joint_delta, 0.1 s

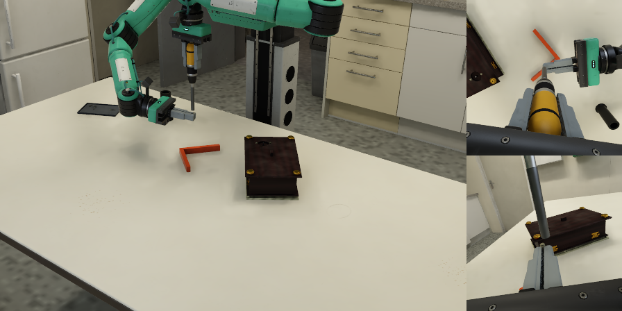R joints 52 13 -80 63 -30 57 -105, 549 146 140, -34 94 -9, 94 34 0, 2. L joints 84 40 -80 108 87 -97 68, 551 157 312, 1 0 -100, 0 -100 0, 30. Torso joints 710. Base. Camera 1821 1258 860, -71 -53 -45, -60 80 1

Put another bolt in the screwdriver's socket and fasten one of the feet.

R500500500500500500500498 L498503499508498501504490 B500500500
